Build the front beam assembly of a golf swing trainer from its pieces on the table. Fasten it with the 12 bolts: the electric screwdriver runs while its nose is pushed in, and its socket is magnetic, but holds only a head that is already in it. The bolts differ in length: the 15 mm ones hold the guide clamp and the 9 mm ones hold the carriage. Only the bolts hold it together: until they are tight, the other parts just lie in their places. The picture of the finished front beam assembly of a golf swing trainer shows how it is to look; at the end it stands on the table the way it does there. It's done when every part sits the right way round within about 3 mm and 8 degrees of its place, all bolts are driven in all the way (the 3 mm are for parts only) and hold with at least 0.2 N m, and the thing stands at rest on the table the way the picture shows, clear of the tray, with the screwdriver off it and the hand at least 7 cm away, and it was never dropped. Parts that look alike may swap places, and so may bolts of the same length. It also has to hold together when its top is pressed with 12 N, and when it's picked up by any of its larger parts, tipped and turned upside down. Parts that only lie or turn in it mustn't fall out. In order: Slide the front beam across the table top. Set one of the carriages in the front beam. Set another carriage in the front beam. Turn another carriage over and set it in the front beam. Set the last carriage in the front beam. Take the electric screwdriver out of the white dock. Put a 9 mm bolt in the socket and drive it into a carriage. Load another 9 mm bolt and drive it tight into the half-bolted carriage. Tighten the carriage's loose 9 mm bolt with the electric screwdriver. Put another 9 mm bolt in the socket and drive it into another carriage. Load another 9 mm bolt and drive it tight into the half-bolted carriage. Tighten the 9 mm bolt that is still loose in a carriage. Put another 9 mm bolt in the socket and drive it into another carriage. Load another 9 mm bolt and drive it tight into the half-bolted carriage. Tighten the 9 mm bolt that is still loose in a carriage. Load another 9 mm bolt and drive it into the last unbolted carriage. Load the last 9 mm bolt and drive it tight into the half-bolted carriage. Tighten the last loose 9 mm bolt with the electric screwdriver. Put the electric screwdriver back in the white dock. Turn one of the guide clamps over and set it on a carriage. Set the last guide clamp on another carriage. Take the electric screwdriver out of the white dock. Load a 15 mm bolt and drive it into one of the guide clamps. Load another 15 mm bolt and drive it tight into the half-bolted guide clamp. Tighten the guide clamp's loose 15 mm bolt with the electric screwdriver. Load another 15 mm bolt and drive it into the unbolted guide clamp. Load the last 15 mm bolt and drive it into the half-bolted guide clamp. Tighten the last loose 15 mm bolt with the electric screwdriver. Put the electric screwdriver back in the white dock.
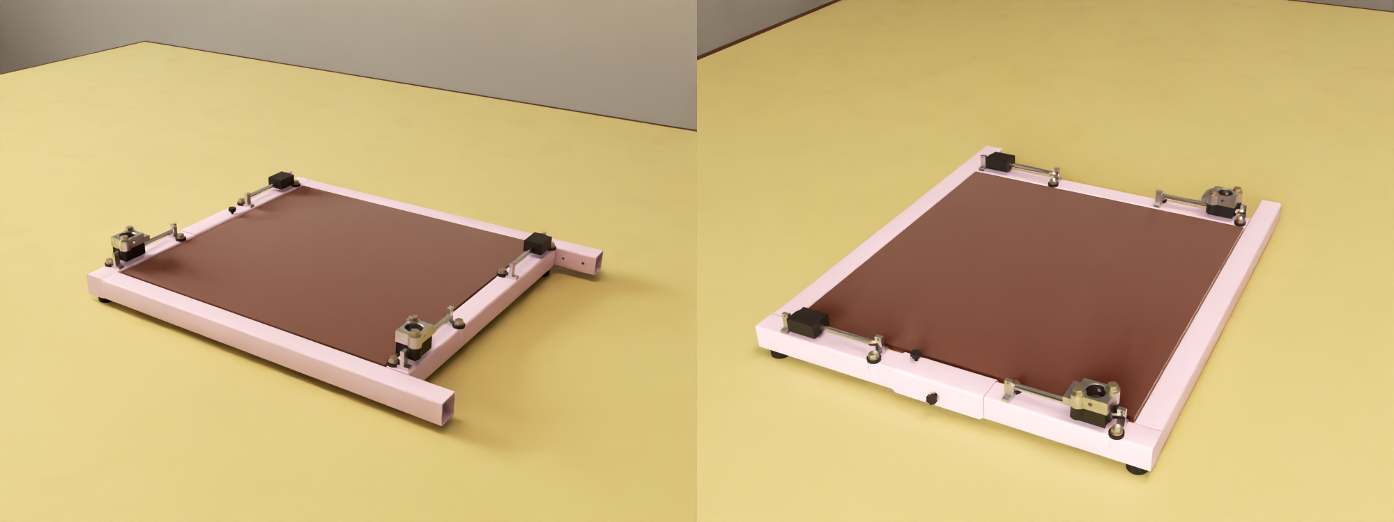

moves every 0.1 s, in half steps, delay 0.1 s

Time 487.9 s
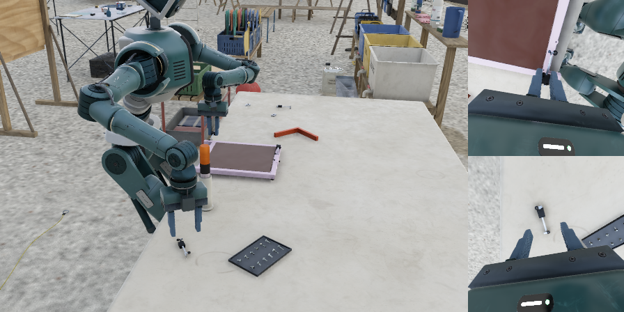C523 R471668512500600500593500536056e409592551 L480667683501600500401501517016e515619749

R500500500
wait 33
L501500498
L500504496
L498508492
L497512489
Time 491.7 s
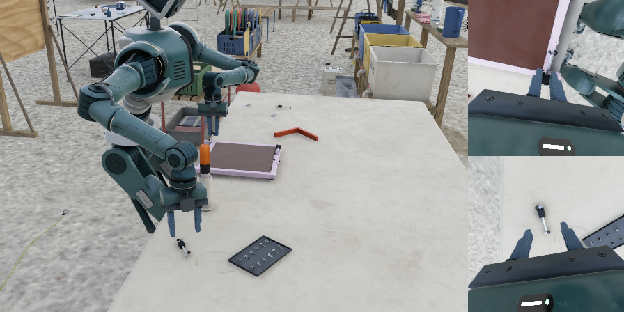C523 R471668512500600500593500536056e409592551 L480667683501600500401501517016e514620748

L496516486499502502500
L498520487
L499522490
L498518495
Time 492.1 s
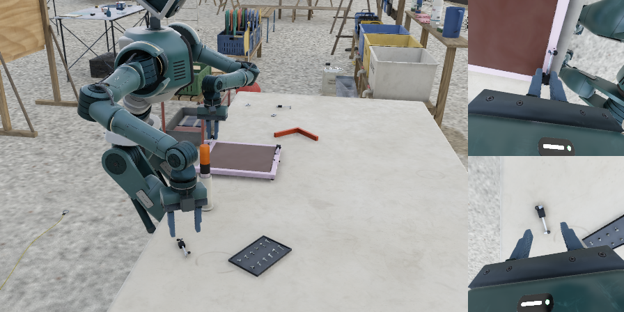C523 R471668512500600500593500536056e409592551 L480671680500600500402500518016e514622746

L500514500
L500508500
L500506500
hold
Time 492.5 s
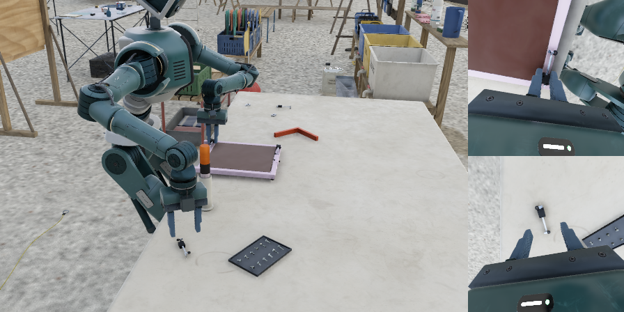C523 R471668512500600500593500536056e409592551 L480674680500600500402500518016e513623747

hold
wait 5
L500502500
hold
hold
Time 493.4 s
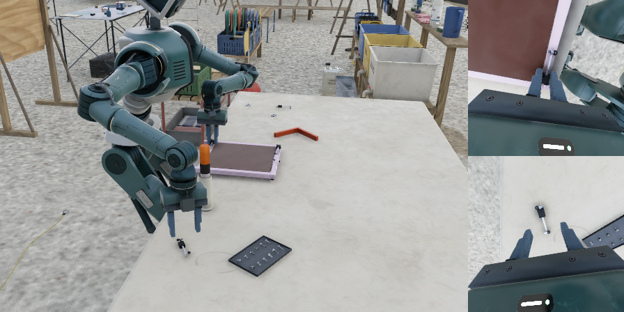C523 R471668512500600500593500536056e409592551 L480674680500600500402500518016e513623747

L502502501
hold
hold
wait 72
L500500500500500500514
